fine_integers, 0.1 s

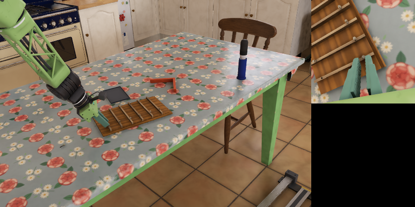R 972 99 26, 36 -35 -87, -77 -63 -7, 12. Base. Camera 250 -506 633, 77 40 -50, 43 -90 -7
97227,9858,2550,25964,-12668,7368,1200,0,0,0

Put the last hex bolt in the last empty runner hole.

96765,10099,3976,26252,-12645,6778,1200,-1,1,0
